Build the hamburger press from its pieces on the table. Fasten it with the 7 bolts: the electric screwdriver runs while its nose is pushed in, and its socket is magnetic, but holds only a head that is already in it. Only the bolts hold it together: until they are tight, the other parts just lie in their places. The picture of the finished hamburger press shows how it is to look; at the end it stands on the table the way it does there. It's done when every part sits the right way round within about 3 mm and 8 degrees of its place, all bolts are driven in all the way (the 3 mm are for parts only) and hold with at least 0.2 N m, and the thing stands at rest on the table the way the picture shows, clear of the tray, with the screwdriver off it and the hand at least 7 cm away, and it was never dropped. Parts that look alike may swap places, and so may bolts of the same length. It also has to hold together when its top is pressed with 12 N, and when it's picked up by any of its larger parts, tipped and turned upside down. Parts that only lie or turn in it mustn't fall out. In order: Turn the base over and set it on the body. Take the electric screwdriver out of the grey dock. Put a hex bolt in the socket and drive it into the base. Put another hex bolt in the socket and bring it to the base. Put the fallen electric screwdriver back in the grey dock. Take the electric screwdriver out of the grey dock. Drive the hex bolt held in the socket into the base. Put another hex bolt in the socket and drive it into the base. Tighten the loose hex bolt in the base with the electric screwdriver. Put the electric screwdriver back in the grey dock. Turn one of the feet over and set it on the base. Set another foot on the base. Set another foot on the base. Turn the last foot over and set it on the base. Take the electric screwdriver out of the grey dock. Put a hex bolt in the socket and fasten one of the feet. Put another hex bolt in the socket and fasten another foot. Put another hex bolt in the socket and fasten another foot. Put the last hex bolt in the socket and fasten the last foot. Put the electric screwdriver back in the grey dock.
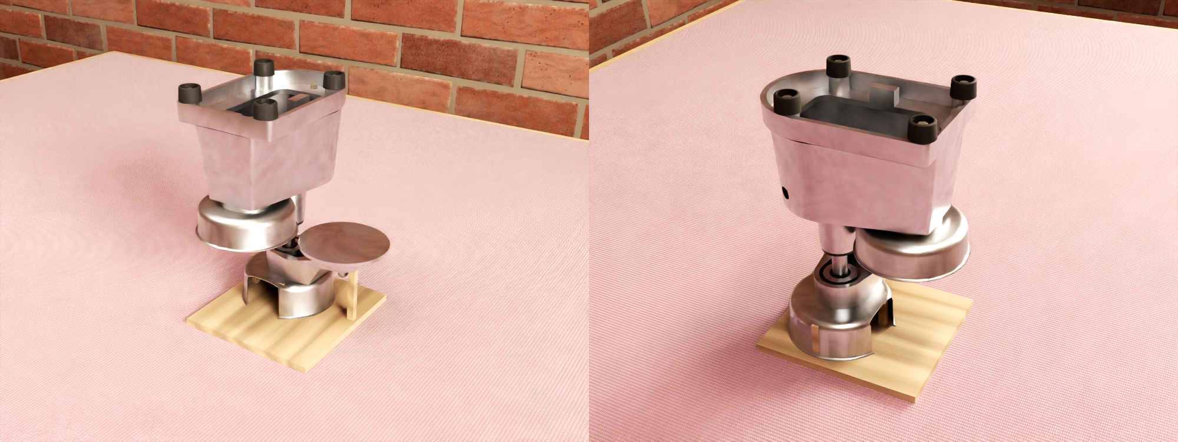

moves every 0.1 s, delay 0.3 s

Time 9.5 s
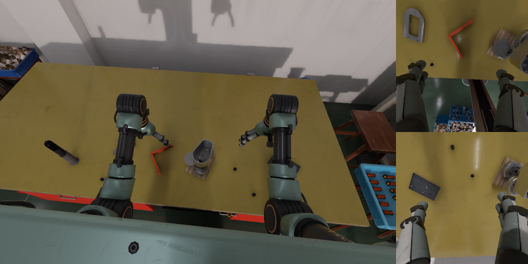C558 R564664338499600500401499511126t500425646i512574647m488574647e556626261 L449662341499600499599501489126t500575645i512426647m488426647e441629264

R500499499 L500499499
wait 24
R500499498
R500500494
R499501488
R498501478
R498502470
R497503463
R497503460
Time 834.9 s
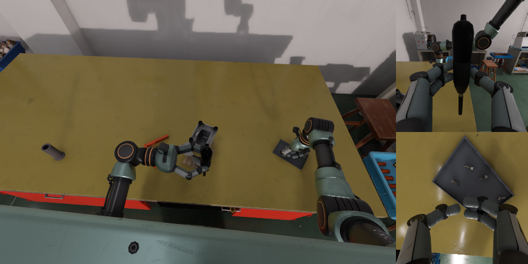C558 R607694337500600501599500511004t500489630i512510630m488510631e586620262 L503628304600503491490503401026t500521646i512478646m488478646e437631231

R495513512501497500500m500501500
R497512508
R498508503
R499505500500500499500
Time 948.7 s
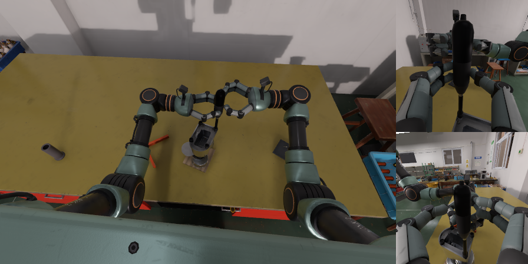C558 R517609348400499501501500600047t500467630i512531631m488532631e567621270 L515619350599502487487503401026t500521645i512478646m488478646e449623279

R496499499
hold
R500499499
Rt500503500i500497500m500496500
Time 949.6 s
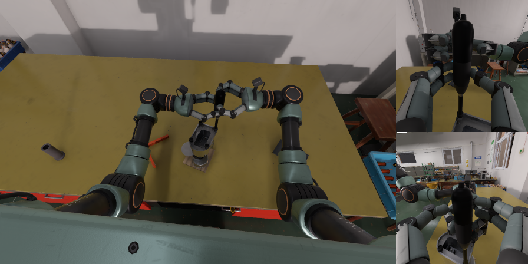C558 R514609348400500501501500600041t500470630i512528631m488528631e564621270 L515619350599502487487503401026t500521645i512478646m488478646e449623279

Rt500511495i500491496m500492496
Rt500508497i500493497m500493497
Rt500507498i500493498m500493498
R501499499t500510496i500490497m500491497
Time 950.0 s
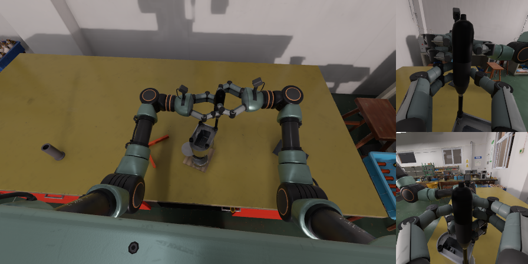C558 R514610348400500501501500600029t500477627i512523629m488523629e564621270 L515619350599502487487503401026t500521645i512478646m488478646e449623279

hold
Rt500512495i500488496m500488496 Li500519493
hold
hold
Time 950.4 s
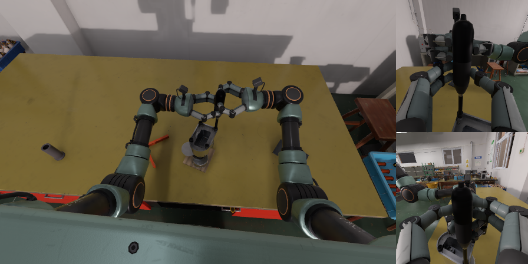C558 R514609348400500501501500600027t500479628i512522630m488523629e564621270 L516619350599502487487503401026t500521645i512478646m488478646e449623279

Ri500488495
hold
hold
Rt500513494
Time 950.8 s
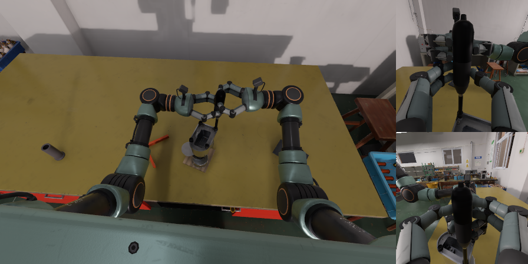C558 R514609348400500501501500600026t500479628i512522630m488522630e564621270 L516619350599502487487503401026t500521645i512478646m488478646e449623279

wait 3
R500500499
R500501499
hold
R500501499
hold
R500501499
L499502499
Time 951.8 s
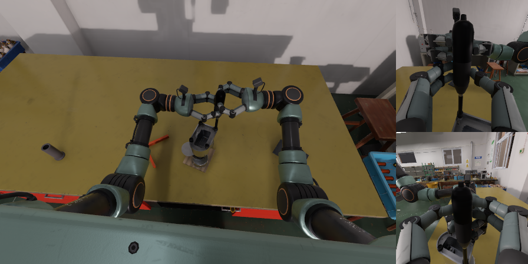C558 R514610348400500501501500600026t500479628i512522630m488522630e564621270 L515619350599502487487503401026t500521645i512478646m488478646e449623279

R500501499
hold
R500501499
hold
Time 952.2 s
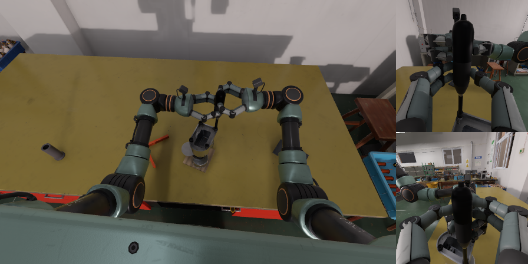C558 R514610348400500501501500600026t500479628i512522630m488522630e564621270 L515619350599502487487503401026t500521645i512478646m488478646e449623279

hold
R500501499t500511496m500487494 L499502498i500518494m500518494
hold
Rt500512495m500488494
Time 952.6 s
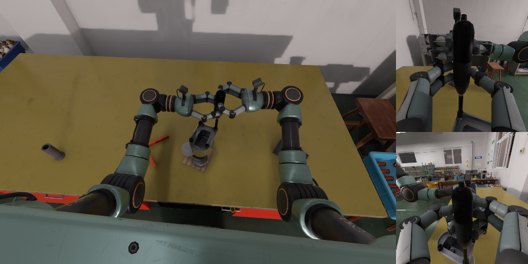C558 R514610348400500500500500600026t500479628i512522631m488522631e564621270 L515619350599502487487503401026t500522646i512478646m488479646e449623278

hold
hold
R500501499
hold
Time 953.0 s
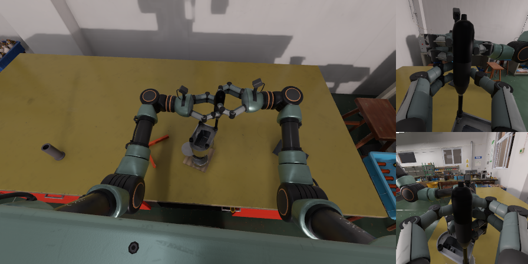C558 R514610348400500501501500600026t500479628i512522630m488522630e564621270 L515620350599502487487503401026t500521646i512478646m488478646e449623279

hold
hold
L499502499
hold
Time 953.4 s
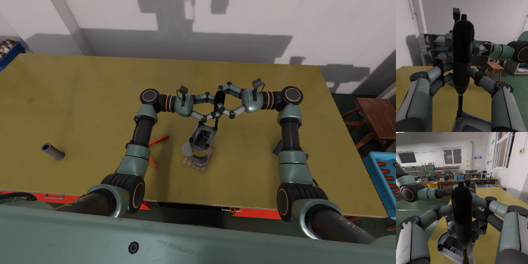C558 R514610348400500501501499600026t500479628i512522630m488522630e564621270 L515620350599502487487503401026t500521646i512478646m488478646e449623279

hold
R500501499
hold
hold
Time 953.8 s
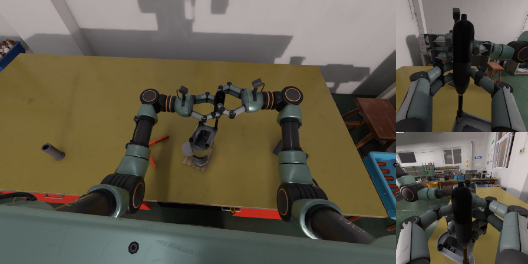C558 R514610348400500501501500600026t500479628i512522630m488522630e564621270 L515620350599502487487503401026t500521646i512478646m488478646e449623279

hold
hold
hold
hold
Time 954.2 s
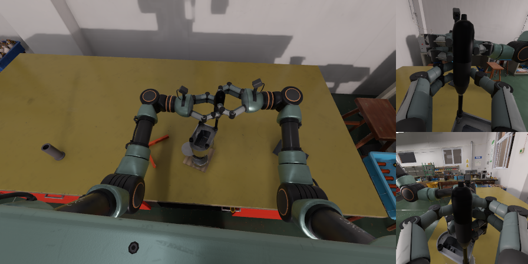C558 R514610348400500501501499600026t500479628i512522630m488522630e564621270 L515620350599502487487503401026t500521646i512478646m488478646e449623279

hold
hold
Ri500488494
L500502499
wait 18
R500501499
hold
hold
Lt500476490i500517494m500518494
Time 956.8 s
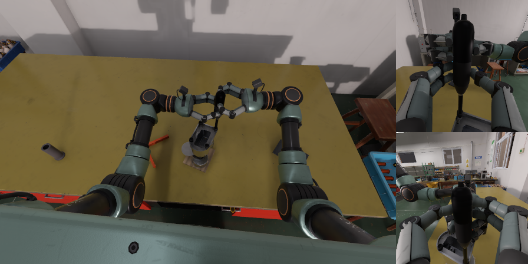C558 R514610348400500501501499600026t500479628i512522630m488522630e564621270 L516620350599502487487503401026t500521645i512478646m488478646e449623279

L499502499t500488496i500509498m500509498
Lt500501500i500500501m500500501
Lt500502500i500499500m500499500
Lt500503500i500498500m500498500
Li500498499m500498499
R500502499
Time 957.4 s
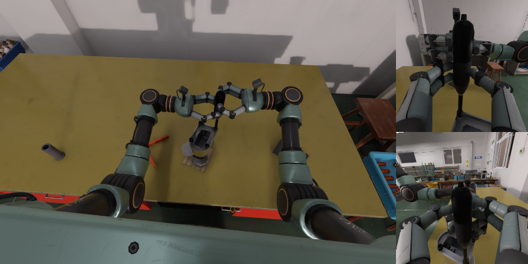C558 R514610348400500501501499600026t500479628i512522630m488522630e564621270 L515620350599502487487503401029t500523646i512477647m488477647e449623279

hold
hold
Lt500506500i500496500m500495500
hold
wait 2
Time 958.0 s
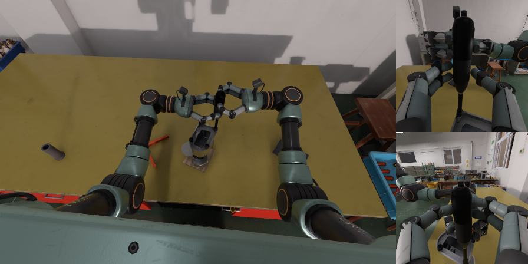C558 R514610348400500501501499600026t500479628i512522630m488522630e564621270 L515621350599502487487502401034t500525646i512475646m488475646e448623278

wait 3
L499499500
L498499500499500499500
L498499500
L498499500
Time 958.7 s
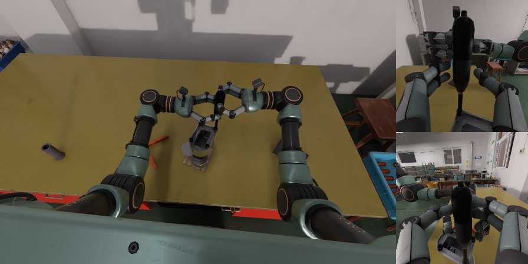C558 R514610348400500501501499600026t500479628i512522630m488522630e564621270 L515621350599502487487502401044t500531646i512471646m488470646e448623278

Lt500499500
Lt500494500i500504501m500504501
hold
Li500505500m500504500
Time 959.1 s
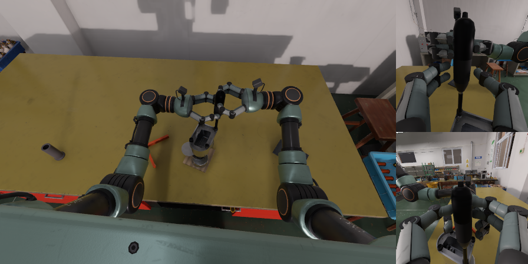C558 R514610348400500501501499600026t500479628i512522630m488522630e564621270 L515620350599501487487502401044t500531646i512471646m488470646e448623279

Lt500497499i500502499
Lt500491497i500507498m500507498
Lt500483494i500513496m500513496
Lt500476490i500518494m500518494
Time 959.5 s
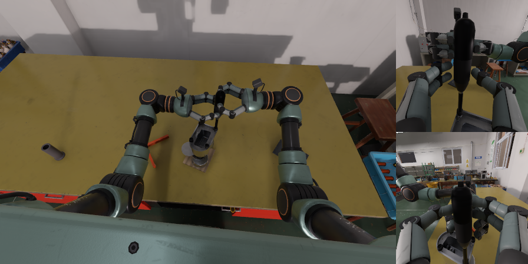C558 R514610348400500501501499600026t500479628i512522630m488522630e564621270 L515620350599501487487502401034t500525646i512475647m488474647e448623279

Lm500516495
Lt500477490i500518494m500516495
hold
hold
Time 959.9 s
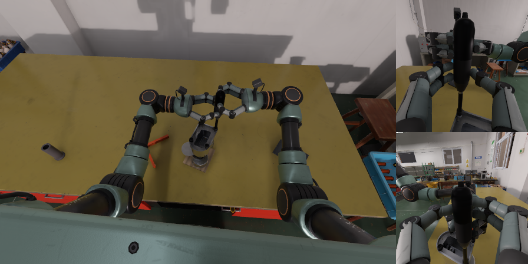C558 R514610348400500501501499600026t500479628i512522630m488522630e564621270 L515620350599501487487502401027t500522644i512478646m488478645e448623279

hold
hold
hold
hold
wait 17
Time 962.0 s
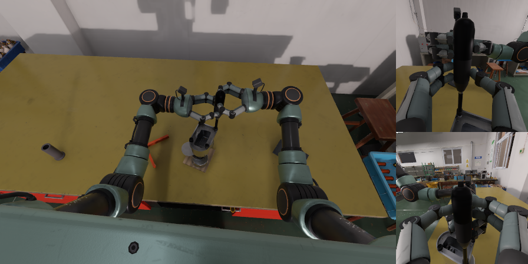C558 R514610348400500501501499600026t500479628i512522630m488522630e564621270 L515620350599501487487502401027t500522644i512478646m488478645e448623279

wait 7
Lt500477491
hold
hold
hold
hold
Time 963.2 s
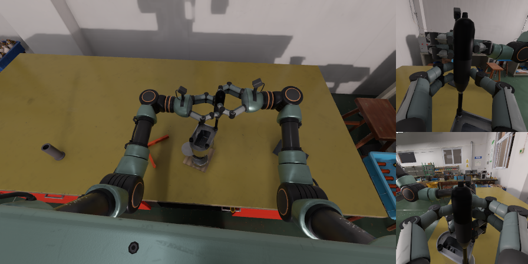C558 R514610348400500501501499600026t500479628i512522630m488522630e564621270 L515620350599501487487502401027t500522644i512478646m488478645e448623279

hold
hold
hold
hold
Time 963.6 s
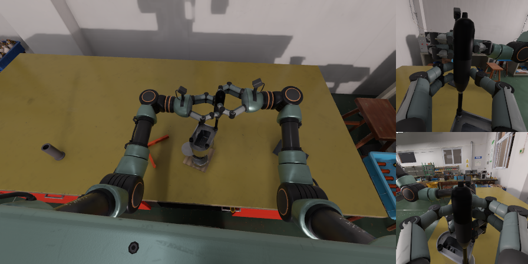C558 R514610348400500501501499600026t500479628i512522630m488522630e564621270 L515620350599501487487502401027t500522645i512478646m488478645e448623279

hold
hold
hold
hold
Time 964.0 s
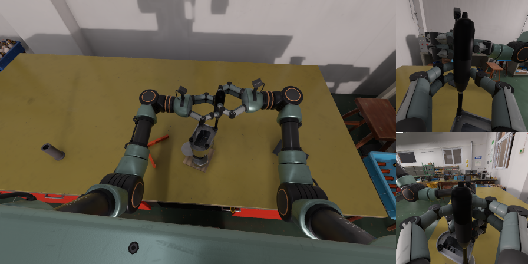C558 R514610348400500501501499600026t500479628i512522630m488522630e564621270 L515620350599501487487502401027t500522645i512478646m488478645e448623279

hold
hold
hold
hold
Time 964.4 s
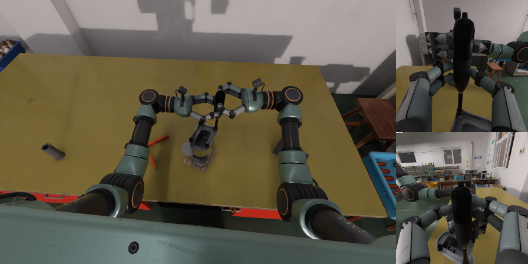C558 R514610348400500501501499600026t500479628i512522630m488522630e564621270 L515620350599501487487502401027t500522645i512478646m488478645e448623279

hold
Rt500509496i500492497m500492497
Rt500503499i500497499m500497499
Rt500499500i500501500m500501500
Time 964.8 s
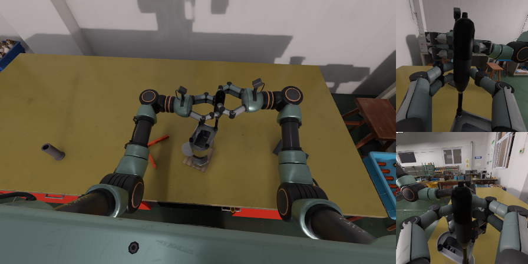C558 R514610348400500501501499600026t500479628i512522630m488522630e564621270 L515620350599501487487502401027t500522645i512478646m488478645e448623279

Rt500498500i500502500m500502500 L500499499
hold
L500500499
R501499499t500495500i500504500m500504500
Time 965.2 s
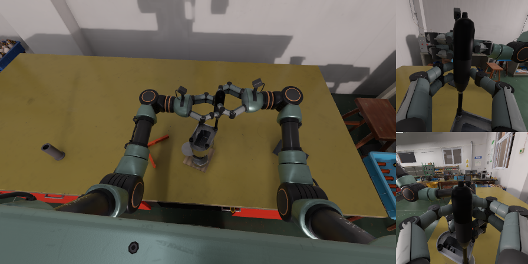C558 R514611348400500501501500600030t500477629i512524631m488524630e564621270 L515620350599501487487502401027t500522645i512478646m488478645e448623279

R504499499t500493501i500507500m500507500 L500498499
R509499498t500495501i500505500m500505500 L500496499
R514498498t500494501i500505500m500505500 L500493499
R517498498 L500489498
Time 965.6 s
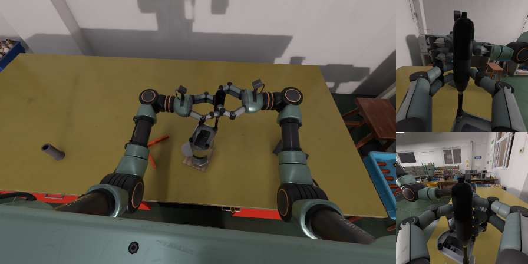C558 R515611348400500501501500600038t500473629i512527631m488527631e565621270 L515620350599501487487502401026t500521645i512478646m488478645e448623279

R519499499t500497500 L500486498
R517499499 L500488498
R513499499 L500490499
R508499499 L500493499500500499500
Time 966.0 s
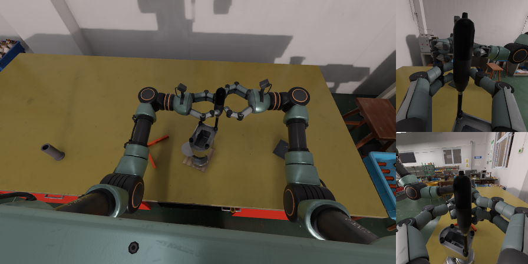C558 R521611347400500501501500600048t500467630i512532631m488532631e570620269 L514617350599501487487501401026t500521645i512478646m488478646e448623278

hold
R500499499
hold
hold
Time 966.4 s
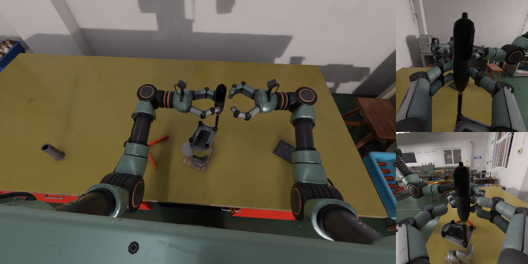C558 R525611348400500501501500600048t500467630i512532631m488532631e573620270 L515614350599501487487501401026t500521645i512478646m488478646e448623278

hold
B500496501
B501484502
B502471504
B502465505
B502473504
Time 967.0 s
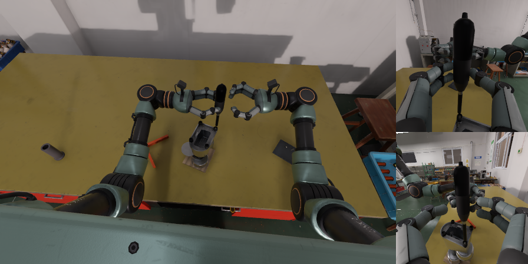C558 R526611348400500501501500600048t500467630i512532631m488532631e575620270 L515614350599500487487501401026t500521645i512478646m488478646e450623278

L503498498
hold
hold
hold
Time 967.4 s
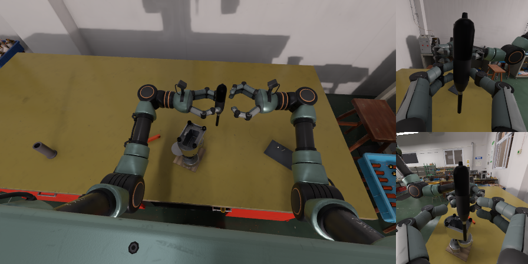C558 R524611348400499501501500600048t500467630i512532631m488532631e568620270 L513614350599501487487501401026t500521645i512478646m488478646e444623279

hold
hold
hold
hold
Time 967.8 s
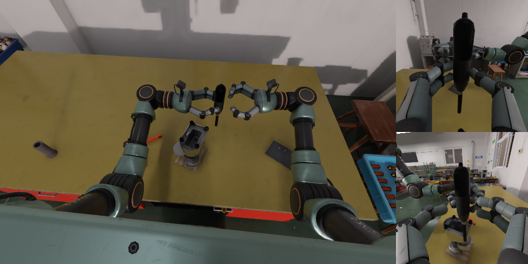C558 R526611348400500501501500600048t500467630i512532631m488532631e575620270 L515614349599500487487501401026t500521645i512478646m488478646e450623278

hold
hold
hold
hold
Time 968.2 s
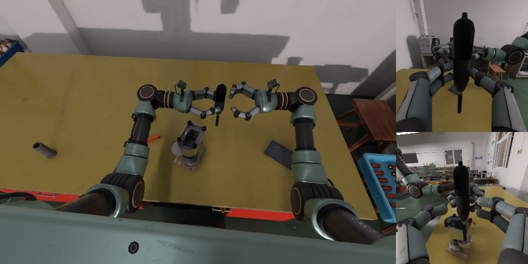C558 R525611348400500501501500600048t500467630i512532631m488532631e572620270 L515614350599500487487501401026t500521645i512478646m488478646e448623278

hold
hold
hold
hold
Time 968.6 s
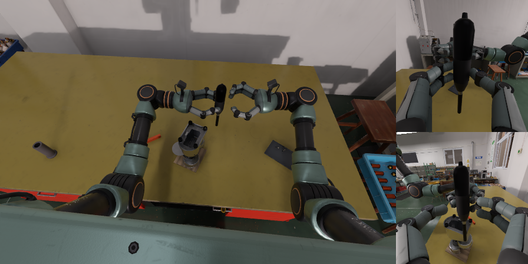C558 R525611348400500501501500600048t500467630i512532631m488532631e573620270 L515614350599500487487501401026t500521645i512478646m488478646e448623278

hold
Li500519493
Lt500478491
hold
hold
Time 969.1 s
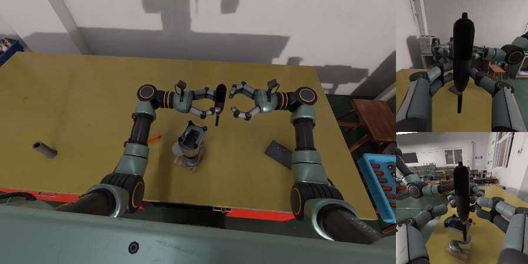C558 R525611348400500501501500600048t500467630i512532631m488532631e573620270 L515614350599500487487501401026t500521645i512478646m488478646e448623278

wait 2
Rt500502500i500496500m500496500
R501500498499501500500i500498499m500498499 L499500494
R503502498498503500500t500505499i500495499m500495499 L498501488
R506506497495505500500t500511496i500490497m500490497 L495505478
R509509497492507500500t500513495i500489497m500489497 L493507470500499500500
R514514497488512499500t500512496i500489497m500489497 L490511463
R519520496484516499500t500508498i500493498m500492498 L489513458500499500500
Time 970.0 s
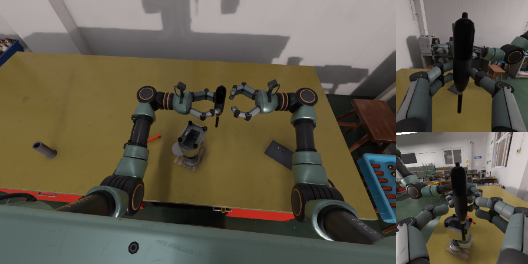C558 R526612348400500504504502600041t500471629i512529630m488529630e574621267 L514615347599500487487501401026t500521645i512478646m488478646e448625274

R525525495481520499500t500506499i500494499m500494499 L489514455
R528528496477524499500t500506499i500494499m500494499 L489513455500499500500
R531531496474526499500t500507498i500493499m500493499 L488514455
R531532497473527499500t500507498i500493499m500493499 L489513456
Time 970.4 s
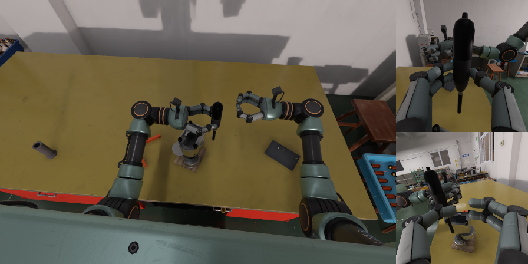C558 R533619347402503521521521595016t500484625i512517627m488517627e580625255 L510620332599501489489501401026t500521645i512478646m488478646e444631257

R533533497473528499500t500507498i500493499m500493499 L489512459500500500500
R533533497473528499500t500505500i500494500m500494500 L490509465
R532532498473528499500 L493505475
R531534499472529499500t500493507i500505505m500505505 L496504484500500499500
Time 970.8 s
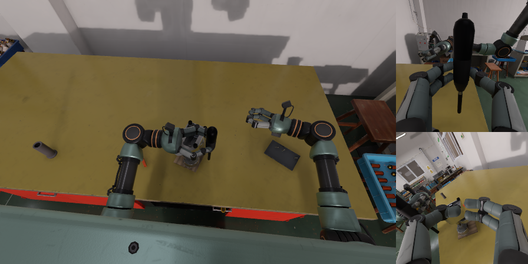C558 R546633348417518552553552567001t500492623i512510626m488509626e588626237 L505626314599501490490501401026t500521645i512478646m488478646e439632239

R530533500472528499500t500492506 L498502492
R530532499473528499500m500506504 L499500497500500500500
R530532498473528499500
R530535497472529498500
